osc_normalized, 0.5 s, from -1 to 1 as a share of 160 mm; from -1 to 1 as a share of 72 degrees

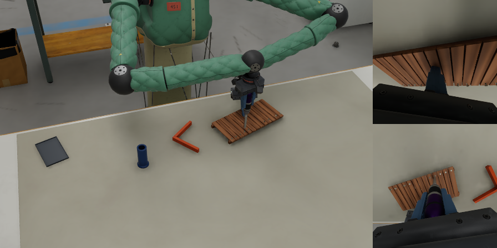R 724 109 181, 0 0 -100, 22 -98 0, 29. L 630 150 37, 42 -6 -90, 15 99 0, 0. Base. Camera 1988 -552 1357, -70 22 -68, 29 96 1

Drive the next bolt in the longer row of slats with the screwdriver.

[0.000, 0.000, 0.000, 0.000, 0.000, 0.000, 0.65, 0.000, 0.000, 0.000, 0.000, 0.000, 0.000, 1.00, 0.000, 0.000, 0.000]
